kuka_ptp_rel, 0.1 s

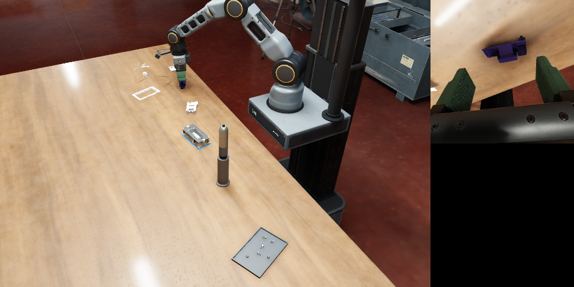R joints 52 39 87 -2 57 152, 371 -399 70, -6 3 -100, -38 -92 0, 84. Torso joints 405. Base. Camera 944 1159 934, -34 -71 -61, -90 43 0

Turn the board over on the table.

PTP_REL {A1 -0.99, A2 4.40, A3 -7.01, A4 -2.58, A5 8.49, A6 1.02}
GRIP(86.9)
